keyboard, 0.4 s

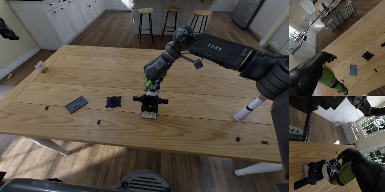R 36 371 373, -15 98 16, -79 -2 -62, 40, tips 15 8 125, 15 81 126, 6 44 68, -10 41 61, -22 40 55. L -405 152 310, 0 100 0, -10 0 -99, 96, tips 15 12 123, 21 -106 124, 4 -106 125, -13 -107 122, -28 -104 102. Base. Head 6 50. Camera 598, 0 76 65, 100 0 0

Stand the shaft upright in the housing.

R> a5 f5 w1 k2 l2 x15
